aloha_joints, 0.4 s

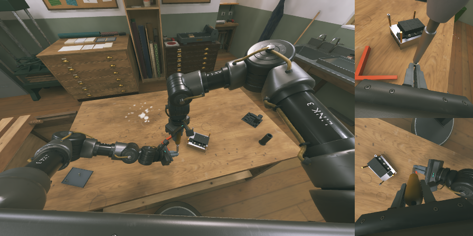R joints 101 -2 -109 99 -69 8 143, 456 12 296, 1 1 -100, -74 67 0, 34. L joints 54 32 -108 105 -1 -27 -118, 448 22 107, 36 -67 -65, -88 -47 0, 4. Torso joints 868. Base. Camera 129 2 802, 66 2 -75, 3 -100 0
[0.945, 0.553, -1.890, 1.825, -0.012, -0.476, -2.068, 0.04, 1.769, -0.043, -1.897, 1.719, -1.206, 0.141, 2.493, 0.31, 0.868, 0.000, 0.000, 0.000]

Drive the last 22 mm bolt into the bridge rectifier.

[0.947, 0.555, -1.889, 1.827, -0.013, -0.476, -2.067, 0.00, 1.757, -0.045, -1.905, 1.717, -1.200, 0.130, 2.474, 0.00, 0.868, 0.000, 0.000, 0.000]
